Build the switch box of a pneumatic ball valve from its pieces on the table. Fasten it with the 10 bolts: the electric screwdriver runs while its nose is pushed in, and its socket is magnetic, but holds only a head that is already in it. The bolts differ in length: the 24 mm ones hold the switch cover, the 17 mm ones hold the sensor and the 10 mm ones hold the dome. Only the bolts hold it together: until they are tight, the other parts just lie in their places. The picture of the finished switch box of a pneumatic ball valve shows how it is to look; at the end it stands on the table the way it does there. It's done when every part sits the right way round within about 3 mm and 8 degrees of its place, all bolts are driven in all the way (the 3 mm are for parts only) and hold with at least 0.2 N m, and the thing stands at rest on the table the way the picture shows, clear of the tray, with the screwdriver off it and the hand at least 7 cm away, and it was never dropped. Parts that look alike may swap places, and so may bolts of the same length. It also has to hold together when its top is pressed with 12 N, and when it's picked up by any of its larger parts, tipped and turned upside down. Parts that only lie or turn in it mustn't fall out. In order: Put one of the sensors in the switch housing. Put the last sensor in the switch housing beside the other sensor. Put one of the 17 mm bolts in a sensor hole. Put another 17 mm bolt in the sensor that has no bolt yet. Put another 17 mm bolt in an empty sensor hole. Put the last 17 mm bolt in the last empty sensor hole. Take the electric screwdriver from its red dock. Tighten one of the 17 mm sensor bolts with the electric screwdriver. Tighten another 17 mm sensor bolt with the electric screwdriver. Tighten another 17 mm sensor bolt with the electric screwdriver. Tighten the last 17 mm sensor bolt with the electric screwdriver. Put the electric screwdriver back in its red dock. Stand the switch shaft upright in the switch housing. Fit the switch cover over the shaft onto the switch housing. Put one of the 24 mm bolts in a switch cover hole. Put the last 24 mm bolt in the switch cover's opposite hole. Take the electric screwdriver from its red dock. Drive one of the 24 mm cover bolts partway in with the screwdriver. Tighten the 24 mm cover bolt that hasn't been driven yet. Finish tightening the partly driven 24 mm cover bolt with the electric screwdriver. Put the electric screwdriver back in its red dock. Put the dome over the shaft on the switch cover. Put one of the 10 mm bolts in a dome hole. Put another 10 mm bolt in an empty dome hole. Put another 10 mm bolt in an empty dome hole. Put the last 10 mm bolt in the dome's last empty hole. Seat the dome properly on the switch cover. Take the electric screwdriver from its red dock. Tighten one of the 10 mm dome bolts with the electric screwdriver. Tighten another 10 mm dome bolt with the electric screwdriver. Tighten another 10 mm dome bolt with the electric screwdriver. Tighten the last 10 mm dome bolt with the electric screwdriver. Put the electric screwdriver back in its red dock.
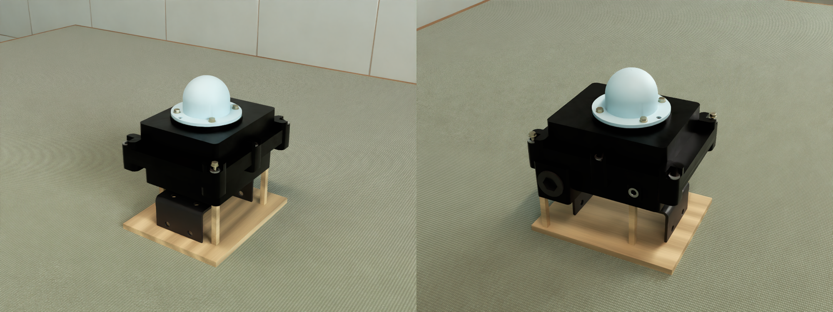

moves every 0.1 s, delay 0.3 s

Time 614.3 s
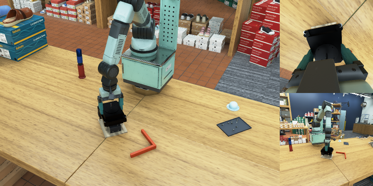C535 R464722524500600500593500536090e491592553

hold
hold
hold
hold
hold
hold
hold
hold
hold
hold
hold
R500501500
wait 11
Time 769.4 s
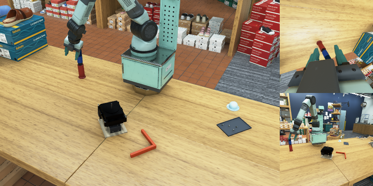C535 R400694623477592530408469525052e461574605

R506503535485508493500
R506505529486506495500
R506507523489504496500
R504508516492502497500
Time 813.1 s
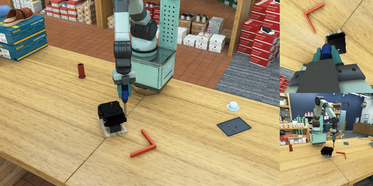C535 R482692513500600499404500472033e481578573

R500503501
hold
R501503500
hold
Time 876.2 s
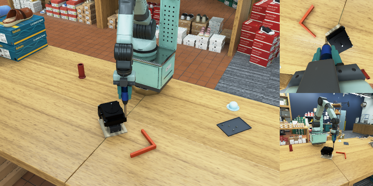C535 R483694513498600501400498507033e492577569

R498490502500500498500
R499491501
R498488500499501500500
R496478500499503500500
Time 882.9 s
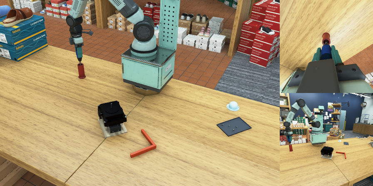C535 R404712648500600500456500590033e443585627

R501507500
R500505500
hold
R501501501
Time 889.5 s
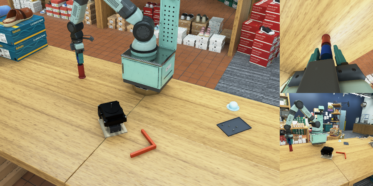C535 R404718648500600500456500590048e440589628

R500493500
R501489500
R501485500
R500482500
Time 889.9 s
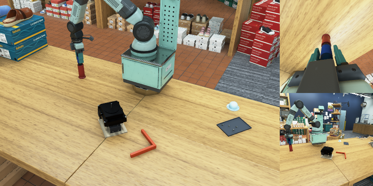C535 R404717648500600500456500590048e440588628

R499479500
R500478500
R500479500
R499480499
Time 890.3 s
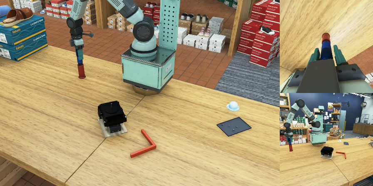C535 R404709648500600500456500590048e445583626

R499480498
R499480494500499500500
R497482487500497500500
R495485476500495500500
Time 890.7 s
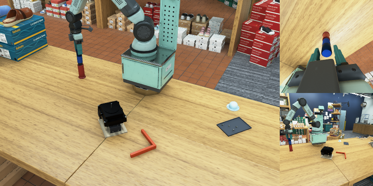C535 R404700648500600500456500590048e451579624

R494491466500494500500
R494496455500492500500
R495499449500491500510
R497500447499490500500
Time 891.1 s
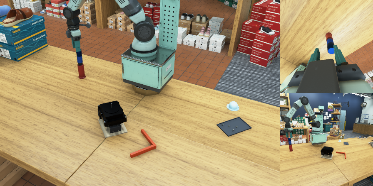C535 R402694638500600500450499587048e455576619

R500501446499490500500
R503501446500491500500
R507501446500491500500
R510500447500490500500
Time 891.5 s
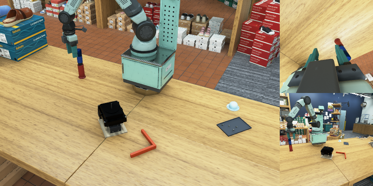C535 R401694616500600500438500579058e457575610

R513500447500490500500
R515500449500491500500
R518500448499491500500
R521500450499491500500
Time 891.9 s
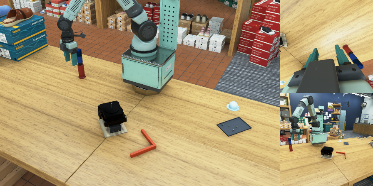C535 R405694593500600501428499569058e460575601

R524500452500491500500
R526500455500491500500
R528499456500491499500
R531499457500491499500
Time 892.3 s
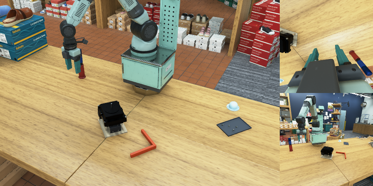C535 R414694571499600500419499559058e465575592

R534499457499491500500
R535499458499492500500e519500483
R537499459500492500500
R538500462500492500500
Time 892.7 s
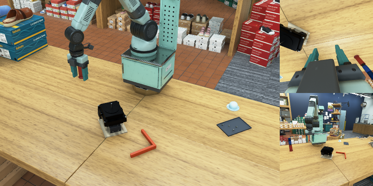C535 R427694552500600500412500547058e471575585

R541501463500491500500
R541501467500491500500
R542501469500491500500
R544500470499492500500
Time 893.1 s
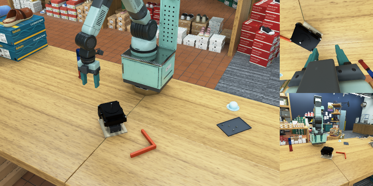C535 R444694535500600500407500536058e479575578

R546500472499492499500
R549500474500491499500
R549500477500492500500
R551499479500492500500
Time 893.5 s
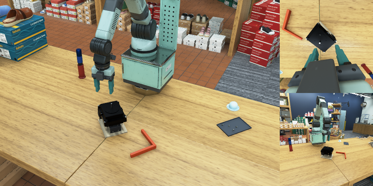C535 R461694524500600500403500525058e485576574

R553500482500492500500
R551501485500491500500
R551501488500491500500
R551501490500492499500
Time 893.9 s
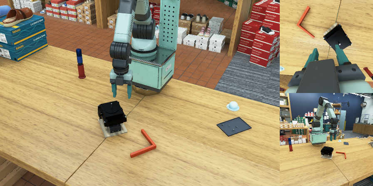C535 R485694513500600500401500512058e496577569

R552501491500492499500
R554501492500492500500
R554500495500492500500
R555499498500492500500
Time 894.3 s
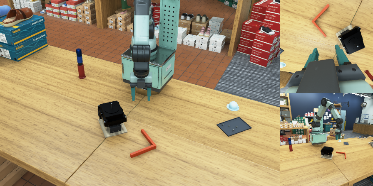C535 R507694509500600500400500499058e505578567

R553499501499492500500
R554500504499491499500
R553501507500492499500
R553501509500492500500
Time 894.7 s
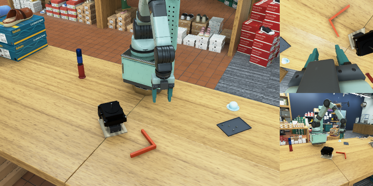C535 R530694508499600500401499487058e516580566

R553500512500492500500
R553499514500492500500
R553499517500492500500
R552499520500492500500
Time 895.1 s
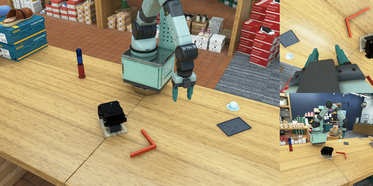C535 R553694512500600500403500475058e526581566

R550498523500492499500
R547499524500492499500
R548500527500491500500
R545500528500492500500
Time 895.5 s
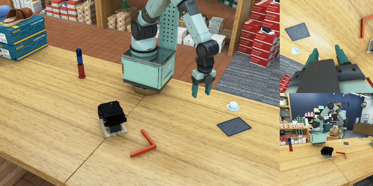C535 R575694520500600500407500464058e536583569

R544500530500492500500
R542502532500492500500
R539506533500492500500
R537512532500491500500
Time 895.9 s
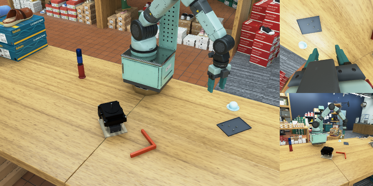C535 R595694532500600500412500452058e545585573

R532520528500490499500
R527530526500490499500
R523538524500490500500
R522544522500489500500
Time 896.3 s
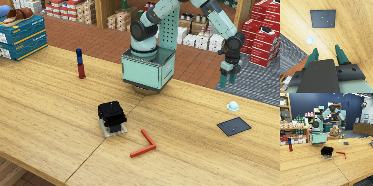C535 R611699546500600500419500441058e555589576

R522545521500489500500
R521544522500490500500
R521542521500490499500
R518537518500491499500
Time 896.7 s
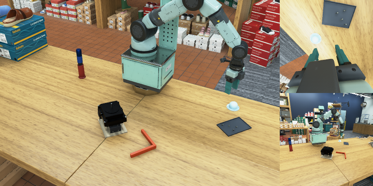C535 R620714554499600500428500430058e564597576

R514529514500493500500
R511521510500495500500
R507512506500497499500
hold
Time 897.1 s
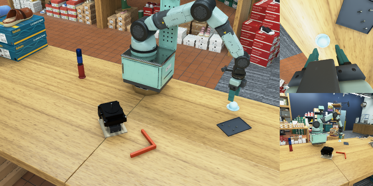C535 R629733563499600500439500420058e576613577

hold
hold
hold
hold
